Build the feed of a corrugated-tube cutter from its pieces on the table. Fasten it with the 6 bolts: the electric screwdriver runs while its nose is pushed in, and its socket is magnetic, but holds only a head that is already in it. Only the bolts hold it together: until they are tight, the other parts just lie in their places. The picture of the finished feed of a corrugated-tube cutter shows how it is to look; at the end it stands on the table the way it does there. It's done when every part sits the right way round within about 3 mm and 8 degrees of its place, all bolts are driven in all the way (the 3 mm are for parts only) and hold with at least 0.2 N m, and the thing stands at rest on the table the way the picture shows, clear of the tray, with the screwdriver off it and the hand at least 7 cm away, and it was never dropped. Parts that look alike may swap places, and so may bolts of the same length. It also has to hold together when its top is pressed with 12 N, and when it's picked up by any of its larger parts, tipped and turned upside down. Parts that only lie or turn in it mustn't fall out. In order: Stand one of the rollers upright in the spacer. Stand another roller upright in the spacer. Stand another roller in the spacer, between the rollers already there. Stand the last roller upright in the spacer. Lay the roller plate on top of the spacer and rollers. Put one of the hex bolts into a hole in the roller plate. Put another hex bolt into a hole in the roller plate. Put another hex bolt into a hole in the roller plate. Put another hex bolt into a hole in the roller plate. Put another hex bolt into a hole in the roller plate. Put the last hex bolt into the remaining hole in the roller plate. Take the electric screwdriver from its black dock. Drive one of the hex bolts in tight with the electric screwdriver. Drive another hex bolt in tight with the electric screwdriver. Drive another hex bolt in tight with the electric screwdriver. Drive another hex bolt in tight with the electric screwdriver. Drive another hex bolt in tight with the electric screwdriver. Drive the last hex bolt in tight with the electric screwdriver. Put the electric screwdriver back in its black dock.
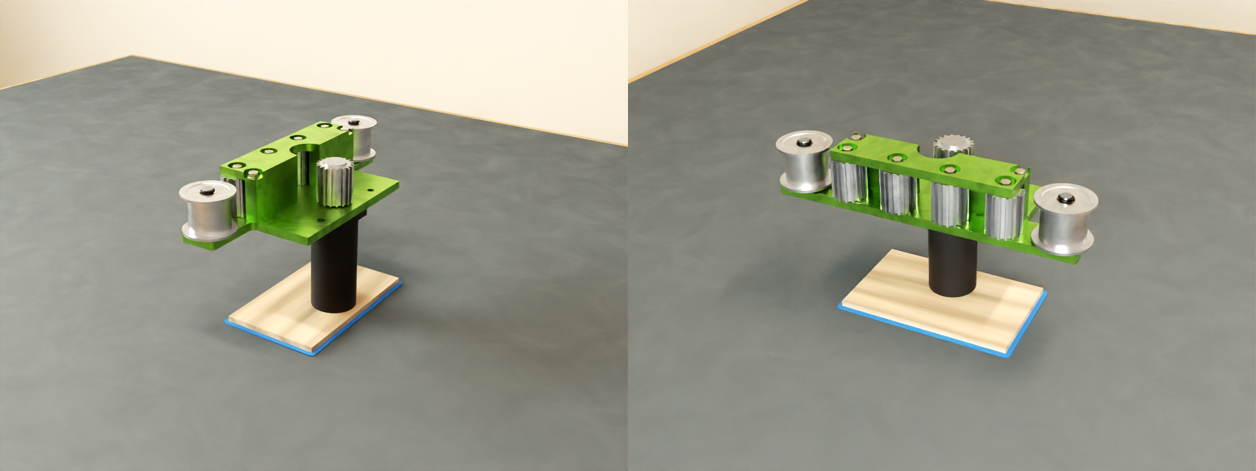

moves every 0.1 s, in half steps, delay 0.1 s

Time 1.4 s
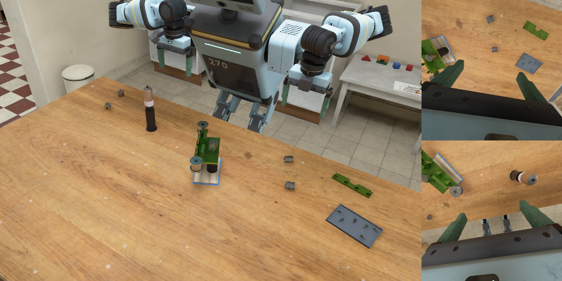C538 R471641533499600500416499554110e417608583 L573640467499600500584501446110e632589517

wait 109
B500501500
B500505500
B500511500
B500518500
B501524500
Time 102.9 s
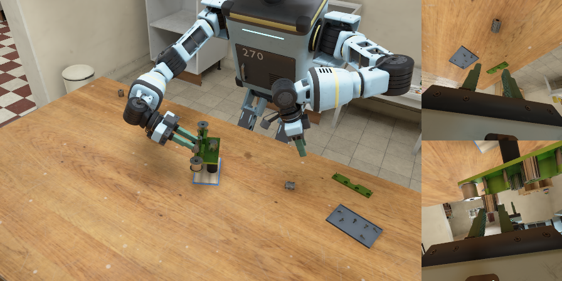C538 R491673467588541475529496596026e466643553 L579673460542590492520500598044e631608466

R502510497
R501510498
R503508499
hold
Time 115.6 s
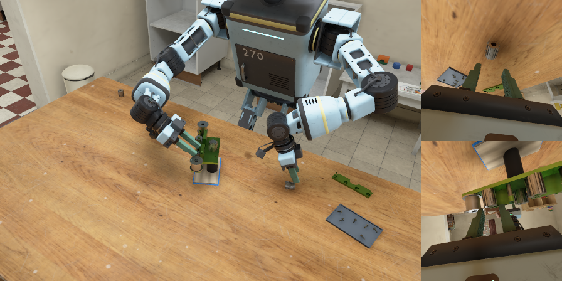C538 R493680466578557476529501596031e464643555 L579704460542590492520500598044e626623465

L499508497499498502500
hold
L500500500
hold
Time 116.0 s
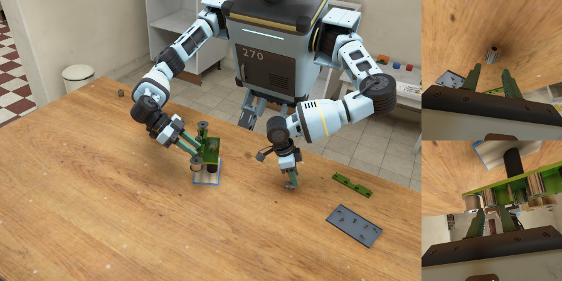C538 R493680466578557476529501596031e464643555 L578706460541591492519500598044e626623465

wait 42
L500500500502500504500
L500498500504500509500
L501498498503500514500
L501496498503500521500
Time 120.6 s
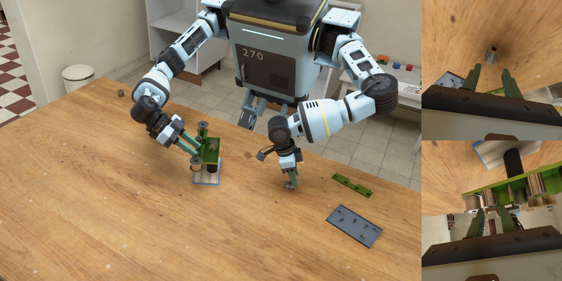C538 R493680466578557476529501596031e464643555 L578706460537593493519499598044e629623465

L503494499505500527500
L504494498507500530503
L504496498507500533500
L504498498508500536495
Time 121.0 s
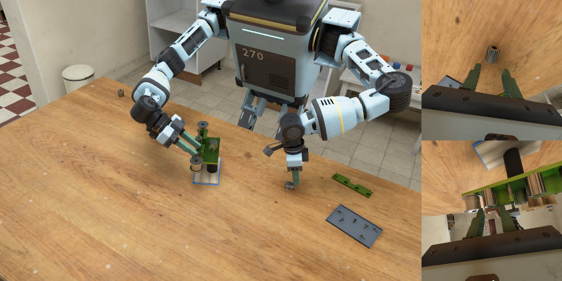C538 R493680466578557476529501596031e464643555 L579705459518598497519500598047e643622468

L505500496508500536500
L505502496507500538500
L504504498507500538500
L504508498508500536500
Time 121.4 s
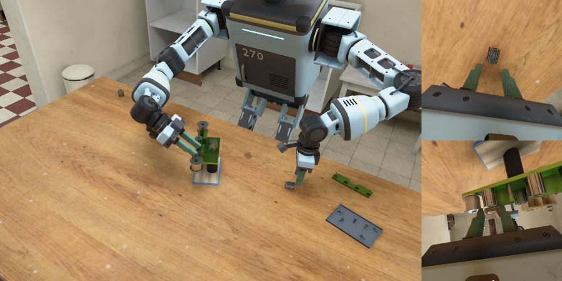C538 R493680466578557476529501596031e464643555 L580705459490599503520499598042e657623474

L501510498508500536500
L500512500507500538500
L500512500507500538500
L497512501506500535500
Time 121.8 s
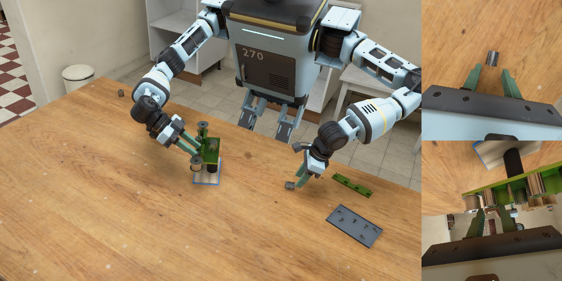C538 R493680466578557476529501596031e464643555 L580707458464593508520499598042e667625480

L496512500506500535500
L494514501507500533500
L493516500506500528500
L491516499503500521500
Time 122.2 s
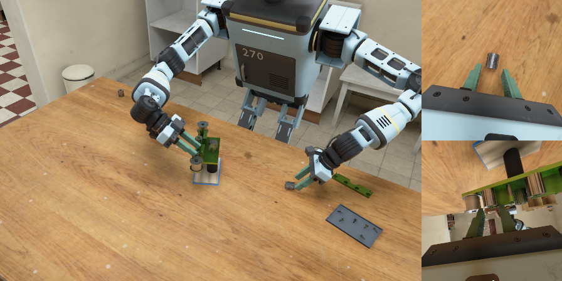C538 R493680466578557476529501596031e464643555 L579710459442580513520499598042e670628483

L493516500502500515500
L494514501501500513500
L496512502
L497508501
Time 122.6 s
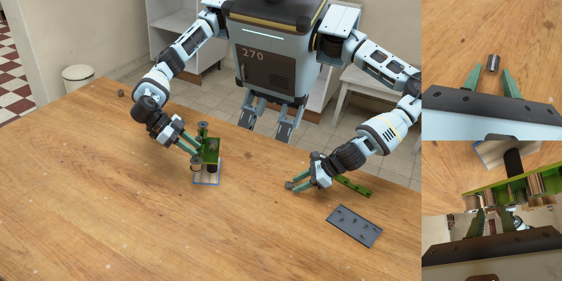C538 R493680466578557476529501596031e464643555 L578713458434574514520500598042e670630484

hold
hold
L500500500500500500460
L500500500500500500460
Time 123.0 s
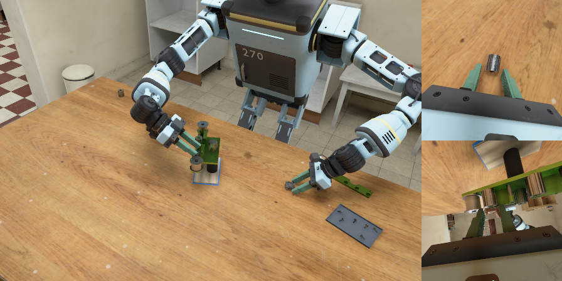C538 R493680466578557476529501596031e464643555 L577714459433573514520500598042e670631484

L500500500500500500465
hold
hold
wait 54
R498496499 L500496500e498492496
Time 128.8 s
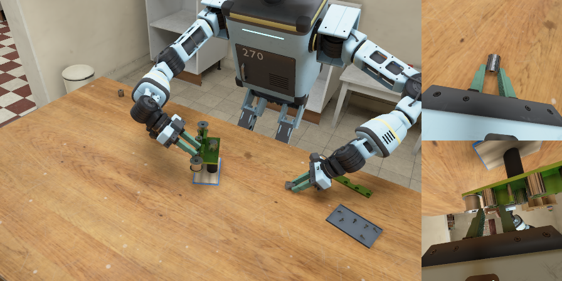C538 R493680466578557476529501596031e464643555 L577714459433573514520500598026e670631484

R497492501502500501500 L497492501503498499500
R490484501503500502500 L492484502508494498500
R482478503506502502500 L485476505514488497500
R469470509511504502500 L475464506520482494500
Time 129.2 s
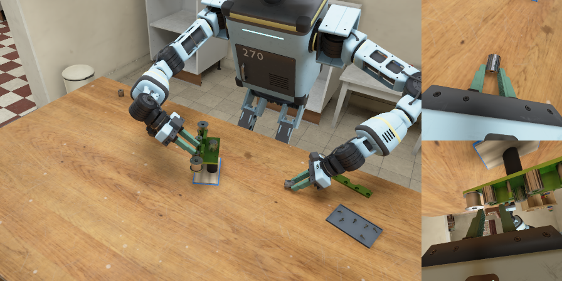C538 R491677466578559477529498596031e463641555 L575710459433573515515494599026e669629483

R456468517514504504506 L465456506528474489500
R444468529517506506500 L453448511536466487500
R433470538522506507505 L445444512543460485500
R423476551525508509500 L434444515548454481500
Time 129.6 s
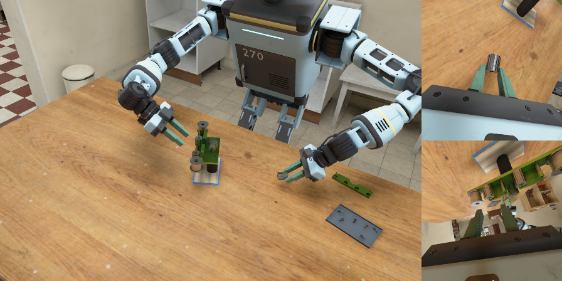C538 R479670472574565482534487593036e458635557 L566699461436575518490468594026e665625479

R419484560527510510500 L430446517551452480500
R420492570527510510500 L427448518552450478500e441474465
R425494578527510510505 L424450516550448477500
R426498583526512512500 L423454517548446476500
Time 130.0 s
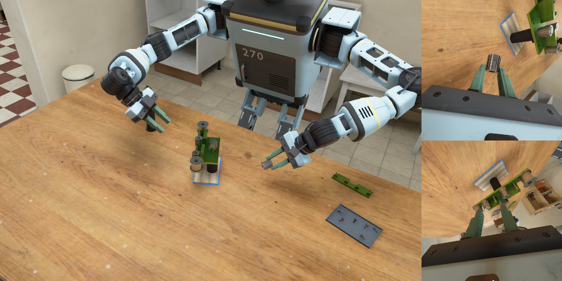C538 R462667487568573490542472586039e449631566 L550688464441577524452442566026e653620472

R429502586526512512504 L426460520548448476500
R434506589526512512500 L423462517548448476500
R436506590525512513500 L419462515548446473500
R437510593525512513500 L420464518546446472500e412462482
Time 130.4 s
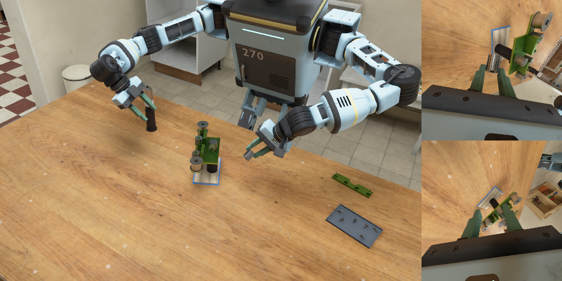C538 R449668504561579497552463577043e441630576 L536681468445578529426438525026e641616467

R440512592525512513500 L419466520544446471500
R440514592524512515500 L416468520543448470500
R440510592522514514504 L414468517543448470500
R443516594522514514500 L419474515540450471500
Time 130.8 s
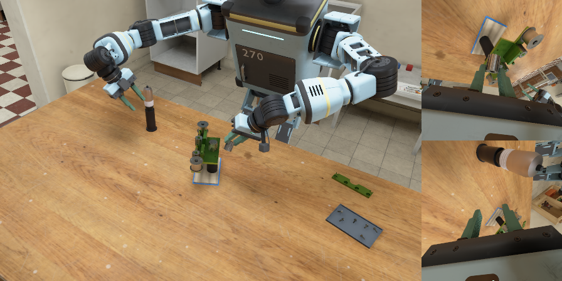C538 R433671526551586507565456562045e433628594 L515673472451579535414461468026e616608465

R445520595521514516500 L426476517536454473500
R448522597522514518497 L433482517532458475500
R451522597522516518500 L438488515528462475500
R454522596520516517500 L447496514523466479500
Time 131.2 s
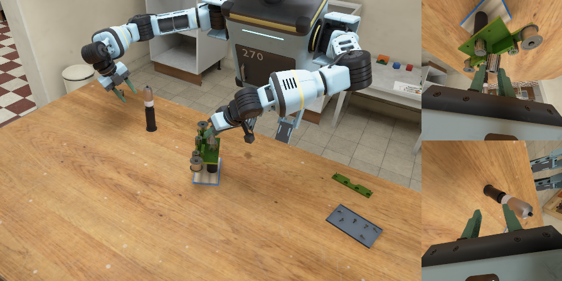C538 R422675547541590516577457547044e431627609 L500669476455580540424489435026e598605468

R454524599520516517500 L455504512521472482500
R453524600519516519500 L465510506516478486500
R455524597517514518500 L473514505512482489500
R457524598516516520500 L483514504508486491500
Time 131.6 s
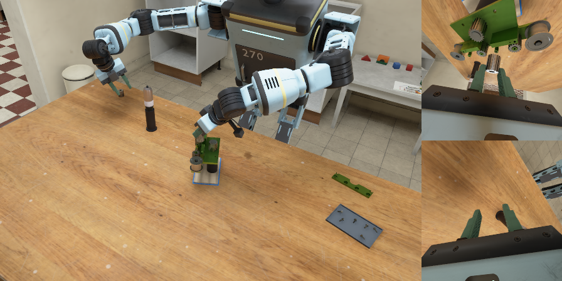C538 R412681569531592524587463531044e430626624 L492670477457580542437506423026e588606471

R460528598516516520500 L489514502506492494500
R460530600515516521500 L493512500504496498500
R463532600515516521500 L497512501
R467532600515516521500 L500506500500498500500
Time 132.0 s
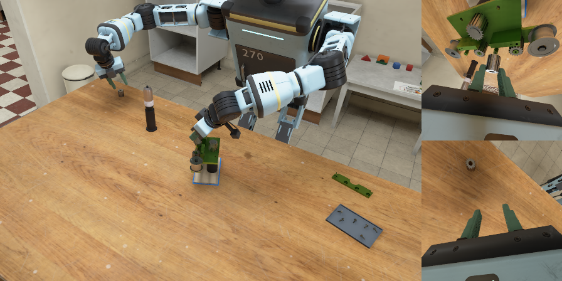C538 R403687590520593531595474516044e433624638 L490673478457580543440511420026e586608471

R475534600515516521500
R480538596512516522500
R483542586510514521500
R487542572510512518500
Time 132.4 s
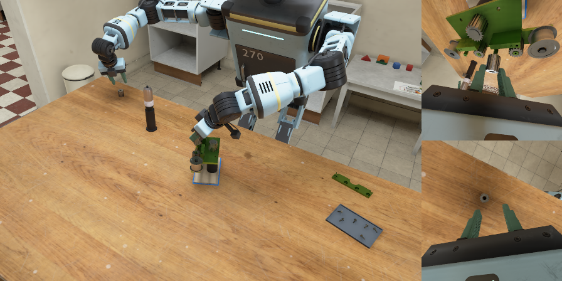C538 R398695611509592538599489503044e436621649 L490674478457580542441511420026e586608471

R492540561508510517500
R496532547506508513500
R499526535504506509500
R498520522
